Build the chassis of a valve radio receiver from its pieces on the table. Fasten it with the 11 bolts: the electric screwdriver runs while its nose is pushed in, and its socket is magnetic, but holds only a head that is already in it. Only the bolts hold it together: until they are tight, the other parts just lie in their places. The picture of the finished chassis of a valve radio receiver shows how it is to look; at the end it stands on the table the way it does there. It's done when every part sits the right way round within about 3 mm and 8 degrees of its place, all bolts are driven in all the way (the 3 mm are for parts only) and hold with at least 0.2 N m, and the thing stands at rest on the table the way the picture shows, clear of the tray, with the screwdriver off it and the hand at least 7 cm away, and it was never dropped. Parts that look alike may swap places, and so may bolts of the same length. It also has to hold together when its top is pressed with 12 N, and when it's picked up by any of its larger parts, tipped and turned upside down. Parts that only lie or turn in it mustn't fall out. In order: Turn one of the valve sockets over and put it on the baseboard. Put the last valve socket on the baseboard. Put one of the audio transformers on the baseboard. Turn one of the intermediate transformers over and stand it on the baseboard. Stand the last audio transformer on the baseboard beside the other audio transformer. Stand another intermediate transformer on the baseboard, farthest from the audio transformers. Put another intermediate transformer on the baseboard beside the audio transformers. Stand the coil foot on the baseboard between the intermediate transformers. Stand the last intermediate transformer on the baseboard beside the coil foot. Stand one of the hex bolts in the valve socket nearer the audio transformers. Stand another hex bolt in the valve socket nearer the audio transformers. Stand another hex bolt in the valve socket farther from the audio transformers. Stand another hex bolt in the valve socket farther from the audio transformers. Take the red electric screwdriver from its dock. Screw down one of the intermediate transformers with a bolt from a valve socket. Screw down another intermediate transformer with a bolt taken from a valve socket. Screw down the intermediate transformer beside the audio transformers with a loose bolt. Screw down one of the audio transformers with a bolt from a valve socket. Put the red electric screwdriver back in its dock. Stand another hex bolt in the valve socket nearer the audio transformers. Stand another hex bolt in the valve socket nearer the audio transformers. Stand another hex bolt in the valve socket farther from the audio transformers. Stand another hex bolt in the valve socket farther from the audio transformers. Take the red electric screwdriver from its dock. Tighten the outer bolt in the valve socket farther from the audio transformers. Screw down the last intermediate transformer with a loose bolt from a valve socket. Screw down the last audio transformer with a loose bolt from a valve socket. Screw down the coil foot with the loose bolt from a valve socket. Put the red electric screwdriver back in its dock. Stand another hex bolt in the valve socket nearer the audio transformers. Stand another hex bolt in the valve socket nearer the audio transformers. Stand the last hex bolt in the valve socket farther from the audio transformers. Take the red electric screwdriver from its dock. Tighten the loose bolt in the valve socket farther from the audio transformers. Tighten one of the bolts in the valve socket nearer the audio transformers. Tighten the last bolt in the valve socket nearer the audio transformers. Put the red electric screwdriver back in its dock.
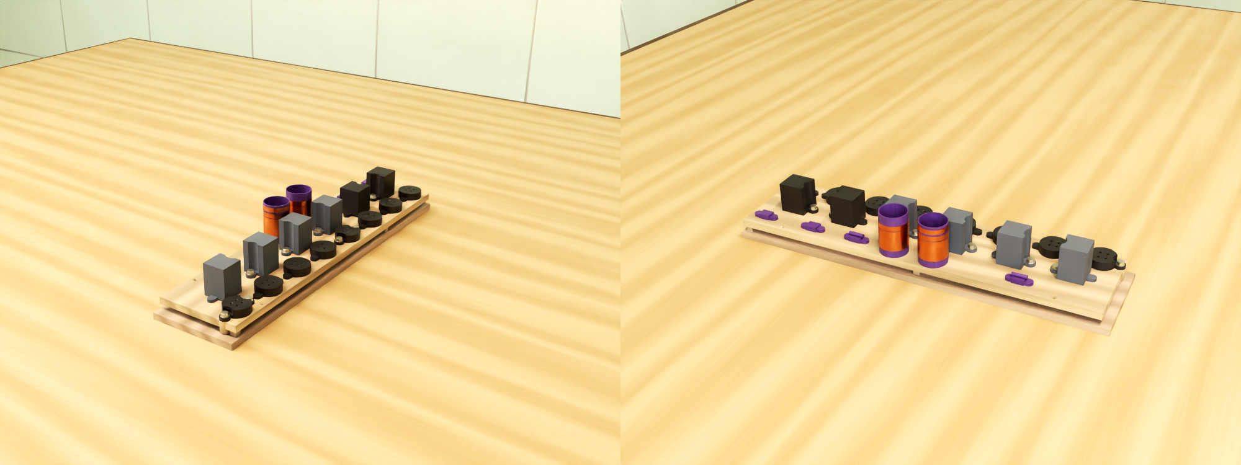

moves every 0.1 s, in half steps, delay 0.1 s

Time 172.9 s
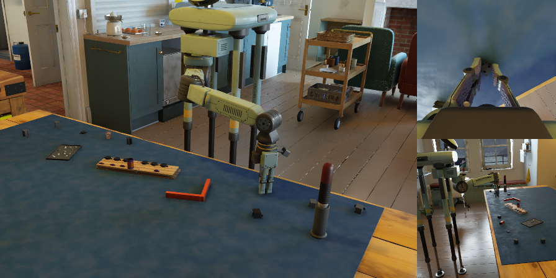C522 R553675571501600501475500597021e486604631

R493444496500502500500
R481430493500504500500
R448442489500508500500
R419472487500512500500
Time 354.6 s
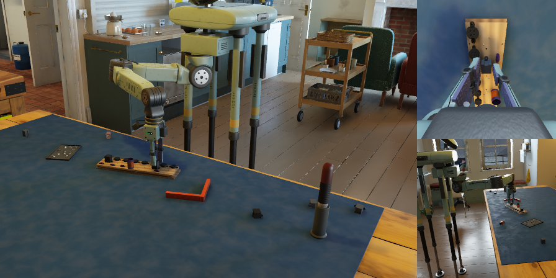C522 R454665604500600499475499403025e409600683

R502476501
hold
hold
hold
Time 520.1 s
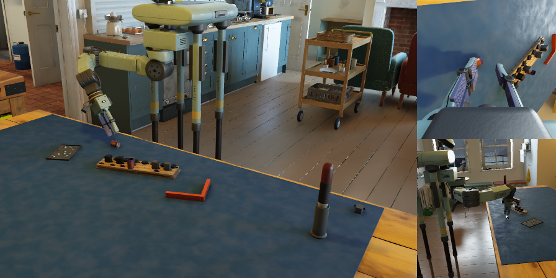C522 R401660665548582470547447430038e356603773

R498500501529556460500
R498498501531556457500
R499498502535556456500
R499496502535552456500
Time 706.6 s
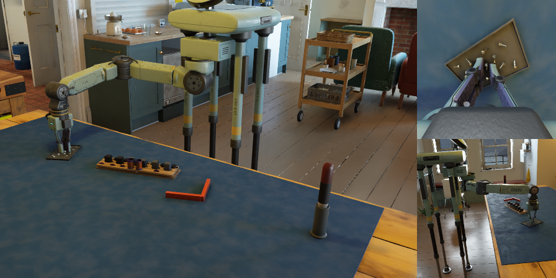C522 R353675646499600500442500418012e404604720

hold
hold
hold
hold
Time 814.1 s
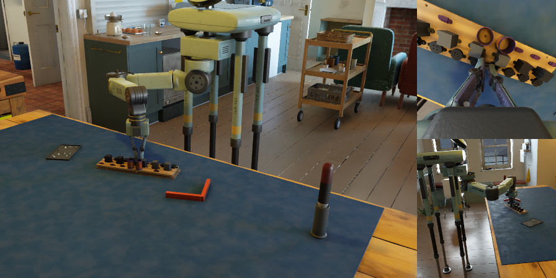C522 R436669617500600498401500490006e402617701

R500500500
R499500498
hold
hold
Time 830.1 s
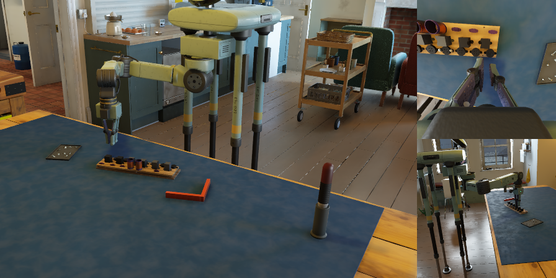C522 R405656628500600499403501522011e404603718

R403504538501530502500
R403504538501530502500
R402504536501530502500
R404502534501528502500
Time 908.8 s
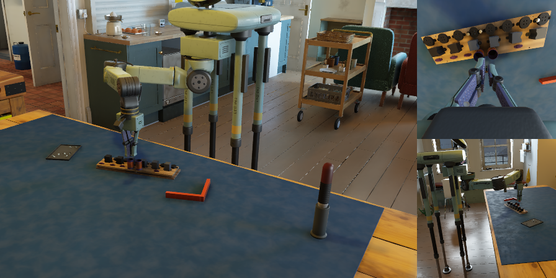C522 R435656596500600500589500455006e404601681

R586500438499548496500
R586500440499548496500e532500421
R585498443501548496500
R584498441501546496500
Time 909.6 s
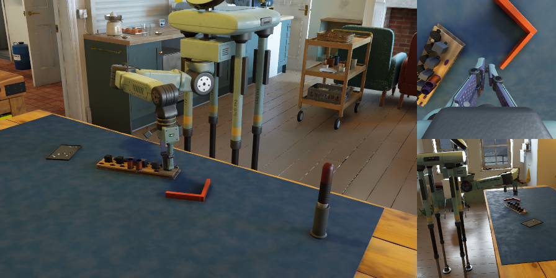C522 R475655568505600500534498406006e423598641

R579498443501546496500
R580500446501544496500
R575506452501540498500e557508447
R553518463501530498500
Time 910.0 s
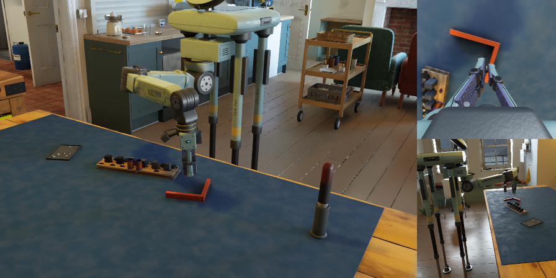C522 R491655557508600500505499400006e434597631

R536530474499520498500
R517542487498510499500
R507546496
R502542499500500500500
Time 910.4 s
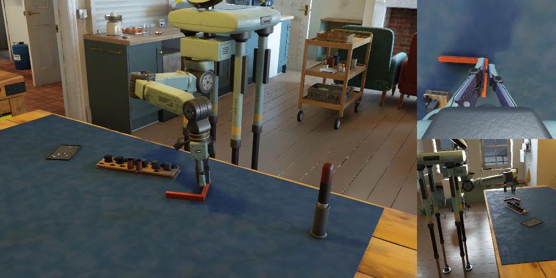C522 R500661551509600499488500401006e441601625

R499532498
R500518500
hold
hold
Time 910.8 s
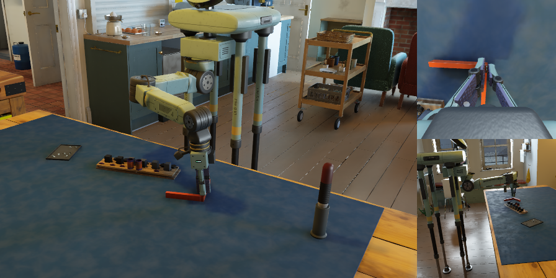C522 R500668551509600499488500401006e441604624

hold
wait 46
R500502500
R500506500
R500508500
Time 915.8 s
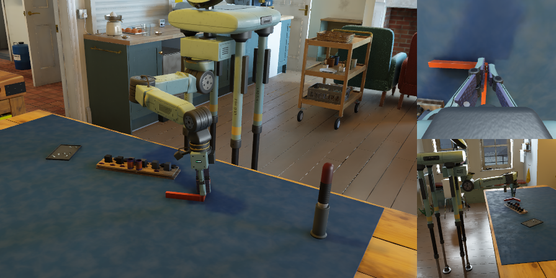C522 R500669551509600499488500401006e440604625

R500508500
hold
R500502500
hold
R500502500
R500504500
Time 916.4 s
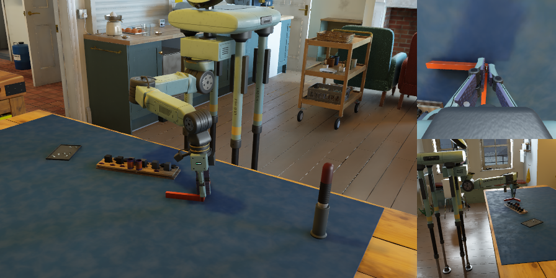C522 R500670551509600499488500401006e440605624

hold
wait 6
R498504501500500500503
hold
R499502502500500500506
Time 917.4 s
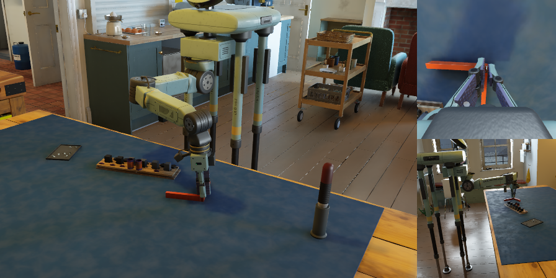C522 R500670551509600499488500401008e440605624

R499492502
R500480500500496500500
R499480498498476501500
R499490496496452501500
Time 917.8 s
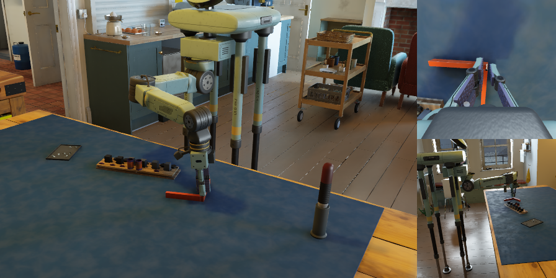C522 R500668551508600499492499400013e440604625

R498500494494432502500
R498500494495420504500
R498500494495414504500
R500500494494412502500
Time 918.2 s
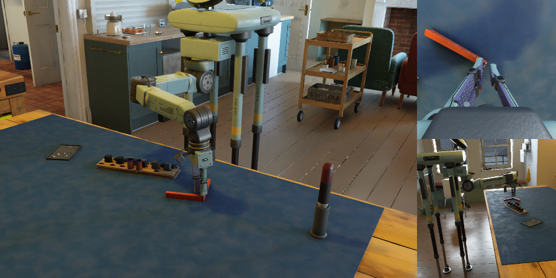C522 R499667550507600499544496410013e441604624

R501500496494412502500
R501498498493412504500
R503500497495414504500
R504500499497414503500
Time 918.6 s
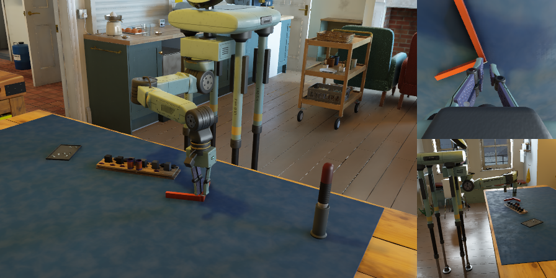C522 R500667549505600499590495458013e443605623

R504500499497414503500
R504500499497412503500
R504500501497410503500
R503500503497412503500
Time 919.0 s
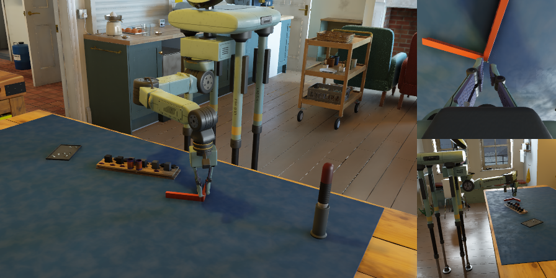C522 R500667549503600500597497522013e444606622

R503500503499412502500e500510500
R503500503499410502500
R502500506499412502500
R500500506499414502500
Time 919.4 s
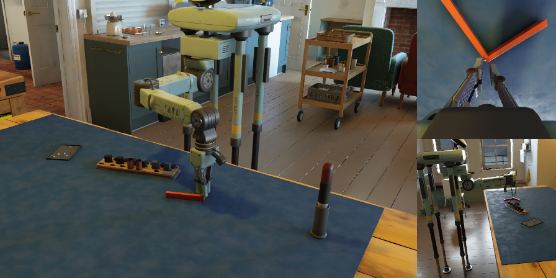C522 R501667550501600500563499578013e445607621

R497500505496428493500
R497500505494444481500
R495502504491468465500
R492504502491488449500
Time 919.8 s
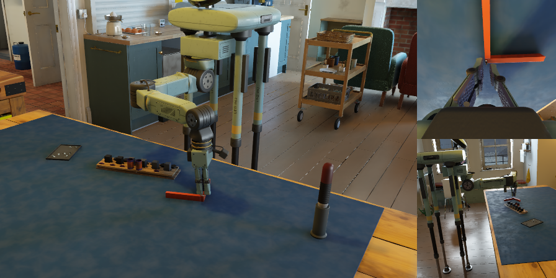C522 R501667551510599498518500598013e441609624

R488504502490498440500
R488504502491502438500
R489504499491502438500
R489506499490502438500
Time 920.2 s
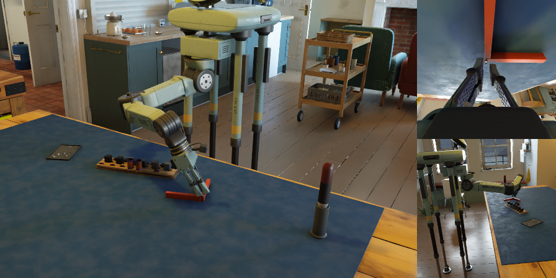C522 R498668552552585492516500599013e428624636

R490508501490500438500e492610550
R490510501490500440500
R492510502494500454500
R494506502496500466500
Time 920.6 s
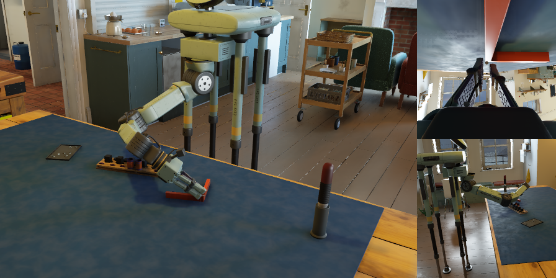C522 R496669552583554486516500599013e426647647

R499504502499500482500
R500502500500500494500
hold
hold
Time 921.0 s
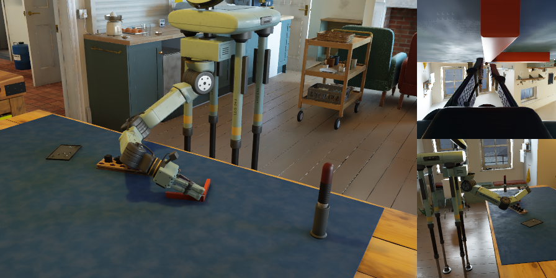C522 R496670552589544486516500599013e428654649

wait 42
R500504500
R502506499
R502506499
hold
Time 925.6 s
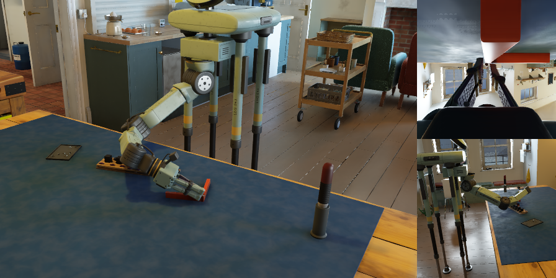C522 R496671552589544486516500599013e429654649

hold
R500500500500500500494
hold
hold
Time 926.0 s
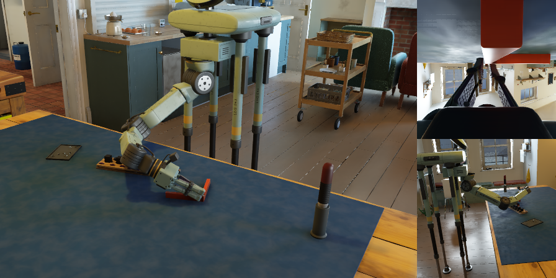C522 R496671552589544486516500599011e429655649

hold
R500500500500500500497
hold
hold
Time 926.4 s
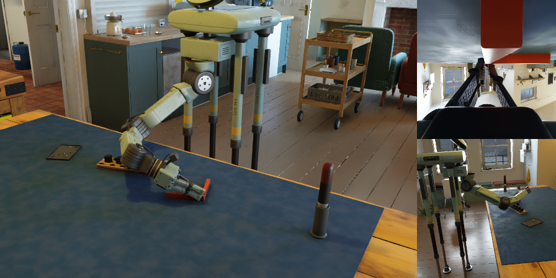C522 R496671552589544486516500599006e429655649

hold
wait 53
R500490500
R500472500
R497450505501500504500
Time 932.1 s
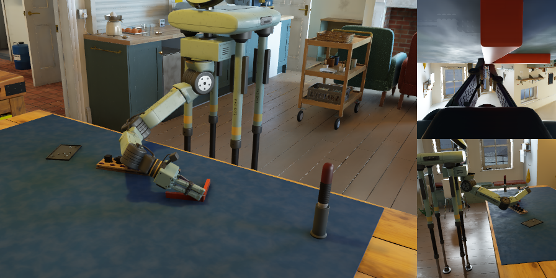C522 R496670552589544486516500599006e429654649

R494432514502500512500
R487438540505500530500
R476470572512502553500
R468498593516502566500
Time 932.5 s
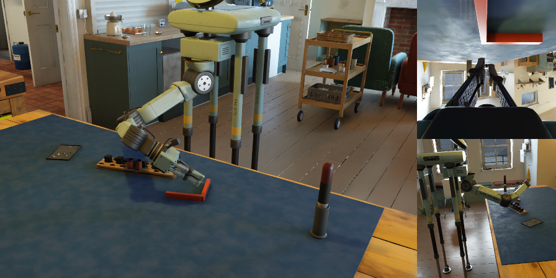C522 R494658556583554487516500599006e423645650

R462504602516502574500
R461504604517502576500
R460504602517502576500
R461504600517502576500
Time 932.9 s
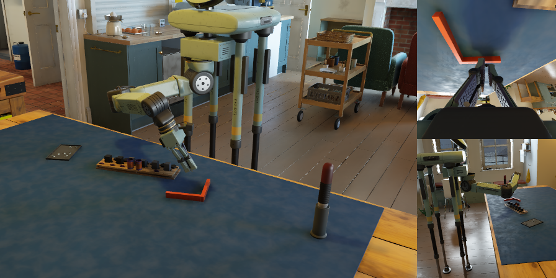C522 R487658577543590493520498598006e412621656

R465500597516502574500
R471498584514502567500
R477506570511502555500e532436467
R484520549508502539500
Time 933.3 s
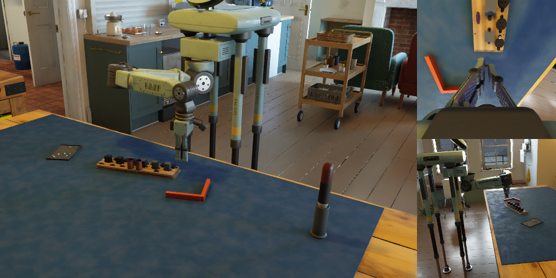C522 R479658598490599503523500597006e415597653

R490536528506502521500
R497540511505500509500
R499538504
R502526501
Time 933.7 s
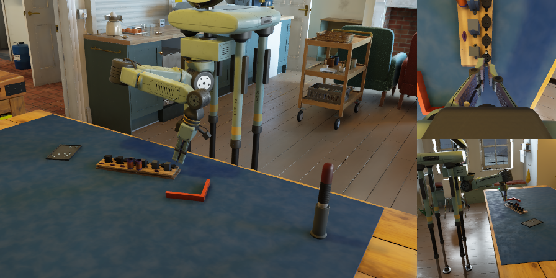C522 R477665605471595507524500597006e419594649

hold
R500502500
hold
hold
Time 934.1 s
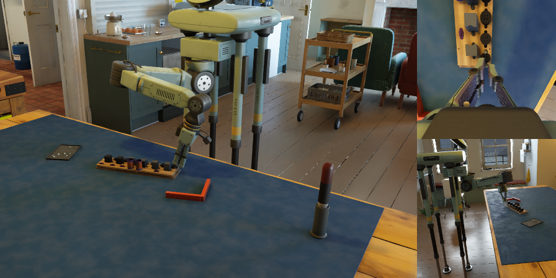C522 R477668605471595507524500597006e419596648

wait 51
R500502500
R499504498
hold
R499502498
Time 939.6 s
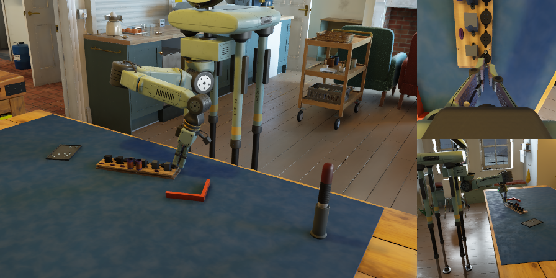C522 R477669605471595507524500597006e419596648

R500502500
R502504499
R502506499
R500506500
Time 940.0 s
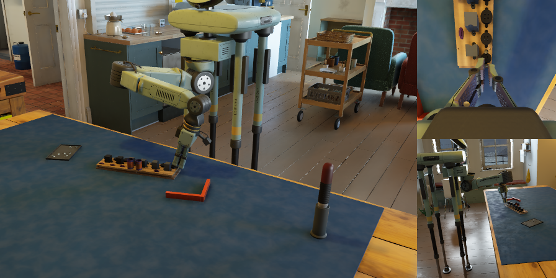C522 R477669605471595507524500597006e419596647

R500500500
hold
hold
hold
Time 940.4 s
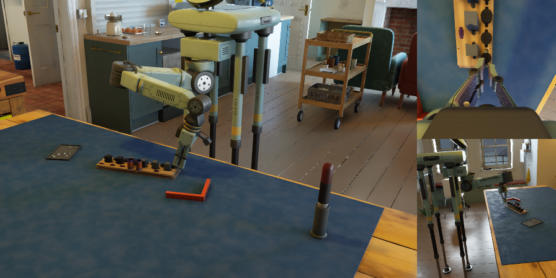C522 R477669605471595507524500597006e419596647

hold
hold
hold
hold
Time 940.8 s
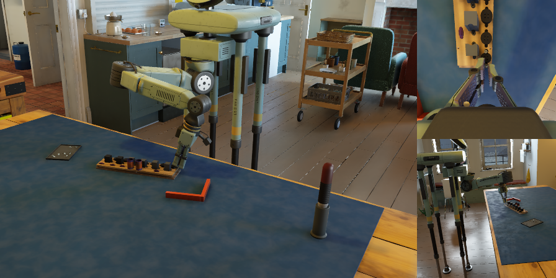C522 R477669605471595507524500597006e419596647

R499500498
R499498496
R499500498
hold
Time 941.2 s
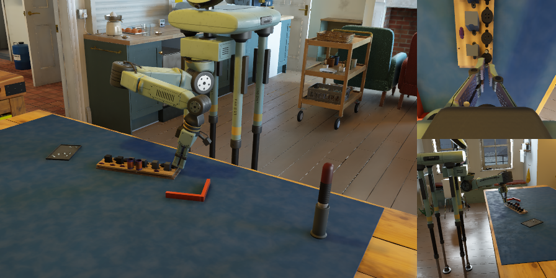C522 R477669605471595507524500597006e419596647

R500502500
R500502500
R500504500
R500504500
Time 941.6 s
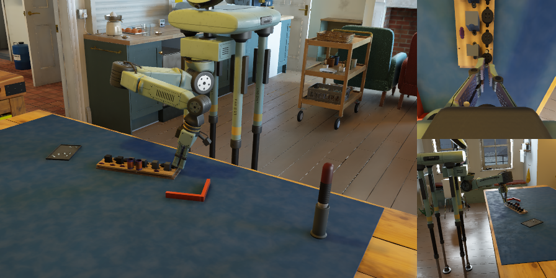C522 R477669605471595507524500597006e419596647

R500504500
hold
R502502499
hold
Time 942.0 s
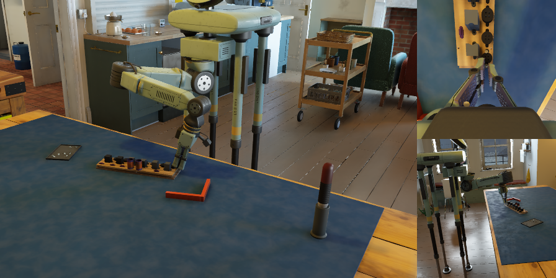C522 R477670605471595507524500597006e419597647

R500502500
hold
hold
hold
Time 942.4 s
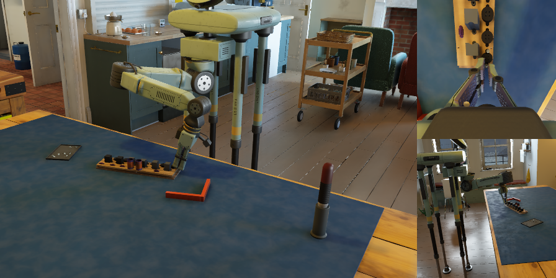C522 R477670605471595507524500597006e419597647

hold
hold
hold
hold
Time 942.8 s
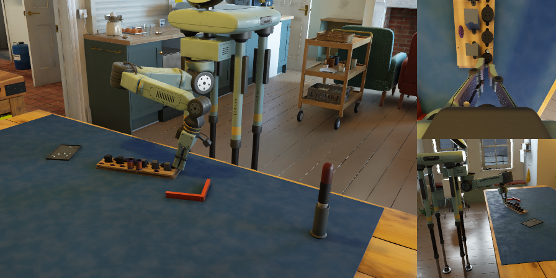C522 R477670605471595507524500597006e419597647

R500500500500500500503
hold
hold
hold
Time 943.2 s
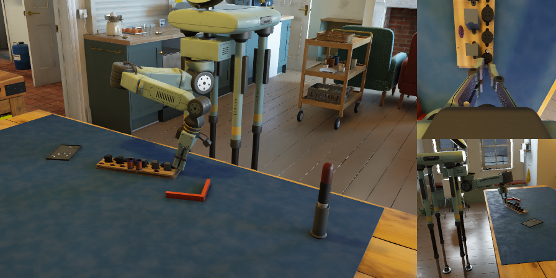C522 R477670605471595507524500597009e419597647

R500498500
R500492500
R500486500
R502484499
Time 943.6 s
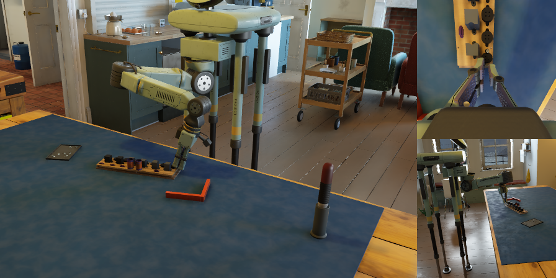C522 R477669605471595507524500597009e419596647

R502488499
hold
hold
hold
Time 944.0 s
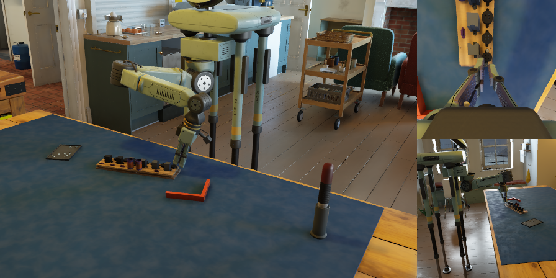C522 R477667605471595507524500597009e419595647

hold
hold
hold
hold
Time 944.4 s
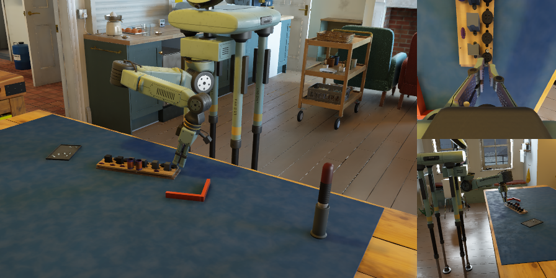C522 R477667605471595507524500597009e419595647

hold
hold
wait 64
R500492500
R500482500
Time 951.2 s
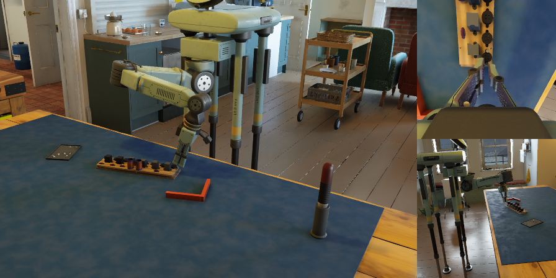C522 R477667605471595507524500597009e419595647

R500478500
R500478500
R500486500
R500494500
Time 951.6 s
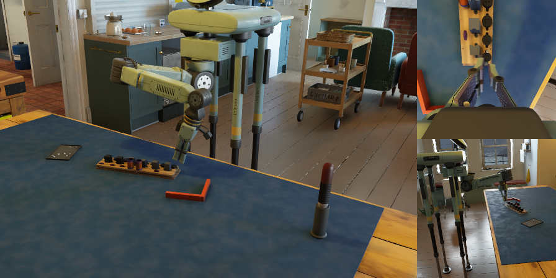C522 R477663605471595507524500597009e419593648

hold
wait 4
B500503500
B501508500
B502513500
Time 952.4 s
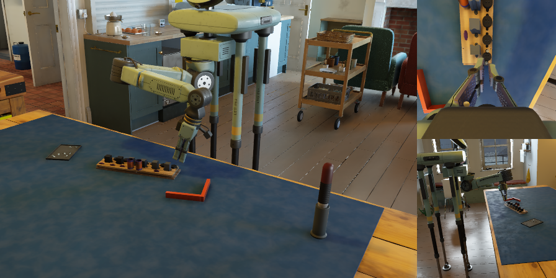C522 R478662604471595507524500597009e420593648

B502518500
B503523500
B503528500
B503531500
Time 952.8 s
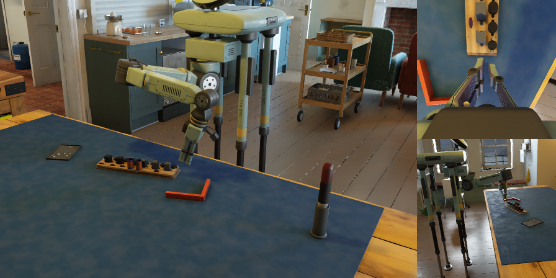C522 R485662599471595507524500597009e426593643

B504534500
B505537501
R500500500 B505539501
B505541500
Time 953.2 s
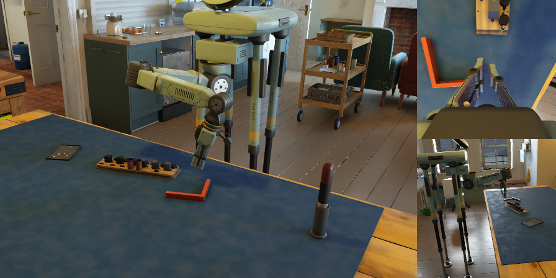C522 R497662589471595507524500597009e437593634

B505542500
B504542500
B504542500
B505541500
